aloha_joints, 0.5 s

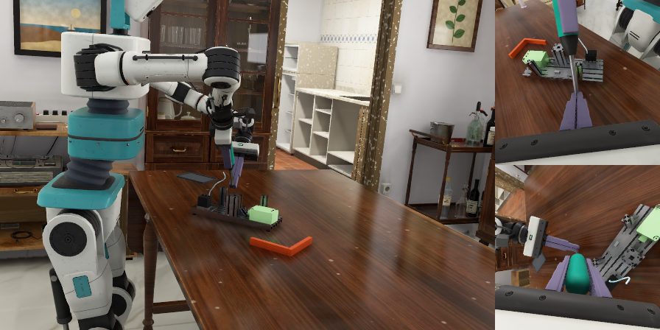R joints 97 15 -111 108 -109 35 -70, 408 130 944, 17 58 -79, -5 -80 -60, 37. L joints 58 56 -80 78 -58 71 -97, 435 218 839, -18 -67 -72, -97 25 0, 1. Torso joints 401. Base. Camera 319 -1539 1292, 9 97 -21, 99 -8 7
[1.019, 0.972, -1.392, 1.368, -1.007, 1.231, -1.698, 0.01, 1.686, 0.256, -1.936, 1.881, -1.895, 0.615, -1.223, 0.29, 0.401, 0.000, 0.000, 0.000]

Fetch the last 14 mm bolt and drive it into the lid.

[1.018, 0.973, -1.390, 1.368, -1.000, 1.233, -1.702, 0.00, 1.655, 0.259, -1.899, 1.874, -1.896, 0.658, -1.052, 0.00, 0.401, 0.000, 0.000, 0.000]
